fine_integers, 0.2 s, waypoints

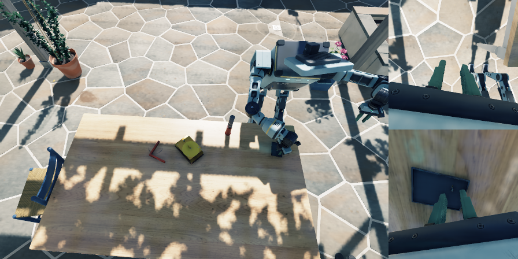R 593 -69 795, -1 1 -100, 95 31 0, 26. L 441 394 1039, 15 0 -99, -23 -97 -3, 30. Base. Camera 1259 -648 2187, -50 -3 -86, -7 100 0
59270,-6937,79484,-18349,-25355,-65,2615,44096,39444,103940,-30951,3588,-2269,3017,0,0,0

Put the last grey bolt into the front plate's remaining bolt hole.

59149,-6963,79584,-20388,-23752,-80,2615,44096,39443,103938,-30951,3588,-2268,3017,-1,-22,0
